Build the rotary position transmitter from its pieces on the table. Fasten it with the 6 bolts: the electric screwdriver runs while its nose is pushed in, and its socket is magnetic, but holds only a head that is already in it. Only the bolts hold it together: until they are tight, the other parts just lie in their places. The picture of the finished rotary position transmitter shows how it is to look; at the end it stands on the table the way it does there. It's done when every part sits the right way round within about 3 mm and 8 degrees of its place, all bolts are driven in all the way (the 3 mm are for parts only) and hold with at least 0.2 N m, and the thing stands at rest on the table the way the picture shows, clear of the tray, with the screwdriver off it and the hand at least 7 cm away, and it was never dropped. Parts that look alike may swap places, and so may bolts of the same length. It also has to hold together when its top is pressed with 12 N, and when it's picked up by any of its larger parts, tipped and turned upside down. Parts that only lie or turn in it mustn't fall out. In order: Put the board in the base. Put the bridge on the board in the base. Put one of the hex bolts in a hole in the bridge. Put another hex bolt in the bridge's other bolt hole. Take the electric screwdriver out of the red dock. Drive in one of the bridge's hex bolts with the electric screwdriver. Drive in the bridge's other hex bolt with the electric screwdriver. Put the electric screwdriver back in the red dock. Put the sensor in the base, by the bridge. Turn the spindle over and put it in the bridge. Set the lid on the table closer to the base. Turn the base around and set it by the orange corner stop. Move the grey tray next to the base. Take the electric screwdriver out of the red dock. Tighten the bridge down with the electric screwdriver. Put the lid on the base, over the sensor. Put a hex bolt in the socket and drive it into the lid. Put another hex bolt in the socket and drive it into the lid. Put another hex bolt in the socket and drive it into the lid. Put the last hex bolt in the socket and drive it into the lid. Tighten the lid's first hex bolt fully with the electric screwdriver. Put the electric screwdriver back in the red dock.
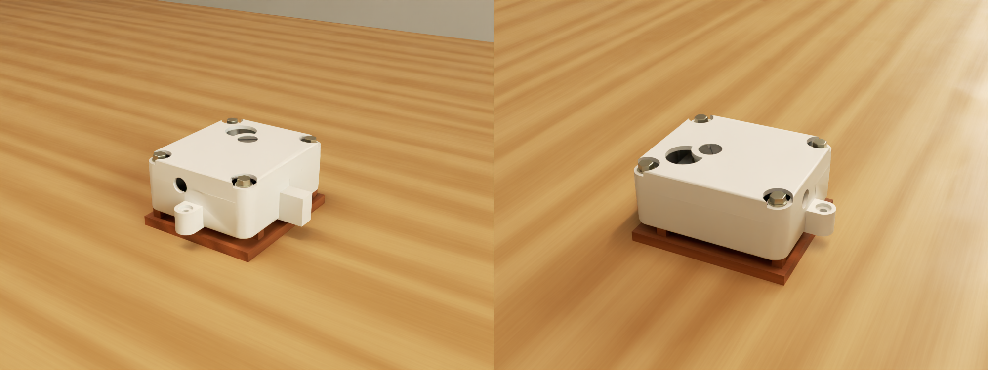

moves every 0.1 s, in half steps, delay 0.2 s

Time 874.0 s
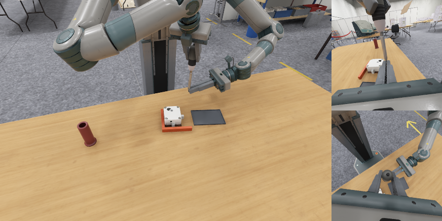C544 R526581413523586545589500454032e431552373 L525620410406527480479500598003e642582487

R499506502
R499508502
R498510500
R499510502 L498492500499500502500
R500510502
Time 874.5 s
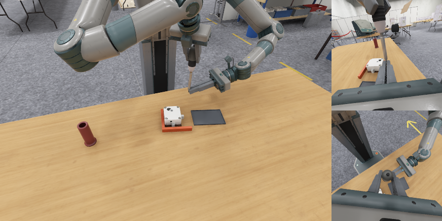C544 R526583413523586545589500454032e431553373 L525621410406528480479500598003e642581486

hold
hold
hold
R499502502
hold
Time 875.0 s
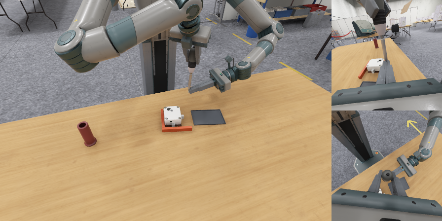C544 R526584413523587545589500454032e432553374 L525620410406527480479500598001e642581487

hold
hold
hold
L497496503
hold
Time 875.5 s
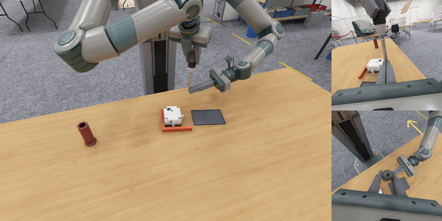C544 R526584413523587545589500454032e432553374 L525620410406527480479500598002e642582487

R500502502498502499500
hold
hold
hold
hold
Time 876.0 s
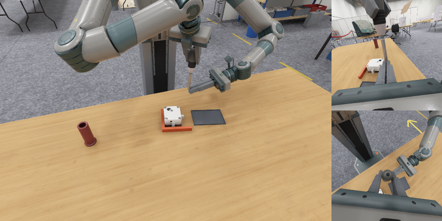C544 R526584413522587545588501453032e432553373 L525621410406527479479500598002e642582487

hold
hold
hold
hold
L496496501500500500522
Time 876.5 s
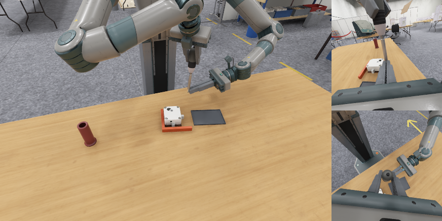C544 R526584413522587545588501453032e432553373 L525621410406527479479500598002e642582487

R499496502
R500490502
R500488502 L499494502
R500490502
L512496506
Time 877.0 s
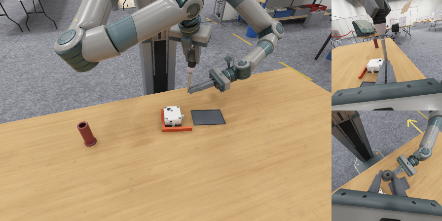C544 R526583413522587544588501453032e432553373 L525620410406528479479500598004e642581486

L531492509500500500540
L555488506500502498540
L572490500501502494540
L575500478502506481540
R498496500 L568514455504510466534
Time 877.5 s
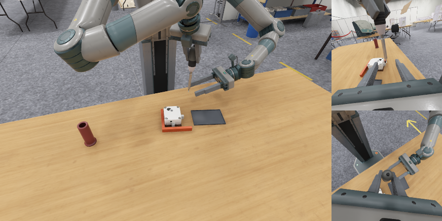C544 R526583413523587544588500453032e432553373 L531619411406528480479500598065e644580489

R493484497 L555526436504514456500
R484468491500500498500 L543532428506516454500e498440387
R466458479499500494500 L533536431506516454500
R447460467496500491500 L529538438506516457500
R432472456495500487500 L523538449506514464500
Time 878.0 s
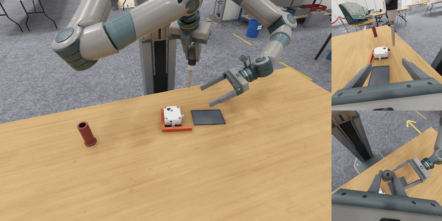C544 R525580412524587544588500453032e431552373 L543623400414550488488502599112e648569479

R425484450492500485500 L520538461506510472500
R424496448492498485500 L513536474504508481500
R424502448492498485500 L507532486501504487500
R424508448492500485500 L505524495
R420514447490500484500 L502514500
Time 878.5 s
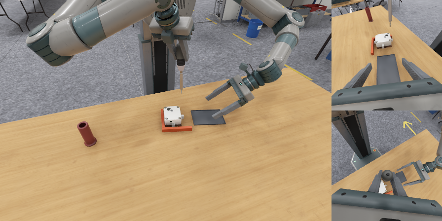C544 R513576403531586540588490454032e414549376 L548630391426567497496500600112e643564462

R420522449490500484500
R423528450490500484500
R434538456493500487500
R446548463494500491500
R465554475
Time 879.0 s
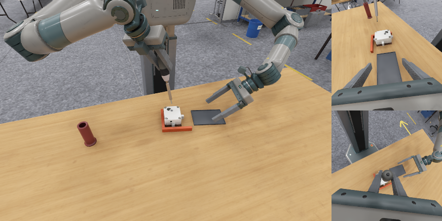C544 R497579392541584535586476455032e391551386 L548634390428569498497500600112e642564460

R480558486
R493552496
R498542499
R498526500
R499512502
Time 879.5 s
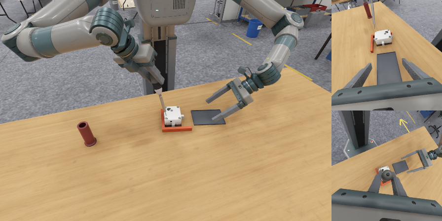C544 R489592386545583533585472456032e382555394 L548634390428569498497500600112e642564460

R499502502500500498500
R500498502
hold
hold
hold
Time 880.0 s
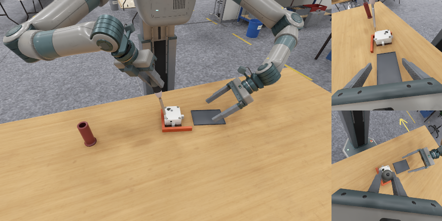C544 R489595386545583533585471456032e382556395 L548634390428569498497500600112e642564460

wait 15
L497506503
L490520502
L486532503
L486536503
L490534502
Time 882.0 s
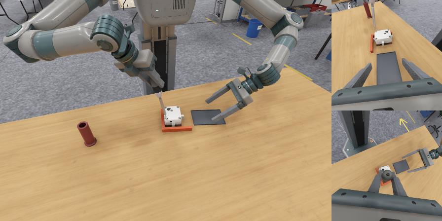C544 R489595386545583533585471456032e382556395 L548635390428569498497500600112e641565460

L496530501
L498520500
L500510502
hold
hold
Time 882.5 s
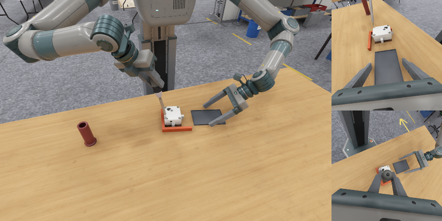C544 R489595386545583533585471456032e382556395 L546642390428569498497500600112e639569460

L500498502500500500460
L500498502500500500460
L500498502500500500460
L499498502498500500490
L499498502498500500490
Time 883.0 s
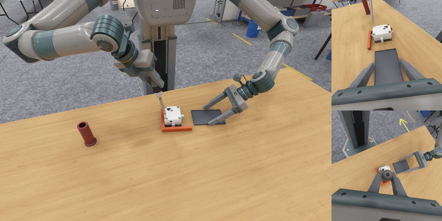C544 R489595386545583533585471456032e382556395 L546643390428569498497500600096e638569460

L499498502500500500490
hold
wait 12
L492498502
L480498501
L465498498
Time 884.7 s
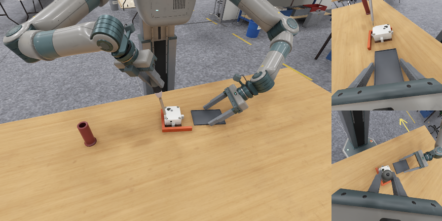C544 R489595386545583533585471456032e382556395 L546643390428569498497500600096e639569460

L452498497
L442498497
L444498497
L451498499
L457498500
